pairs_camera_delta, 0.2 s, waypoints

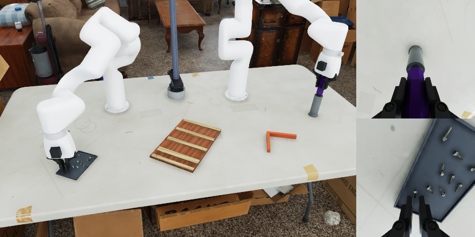R -445 181 1199, 0 83 56, 100 -4 6, 10. L 685 -167 1456, 0 83 56, 52 48 -71, 27. Camera 861, 0 -83 -56

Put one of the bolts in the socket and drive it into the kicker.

R: position x=+0 y=+3 z=+3 grip=+1 | L: position x=+0 y=+0 z=+0 rotation rx=+0.0 ry=-0.5 rz=-0.2 grip=-26
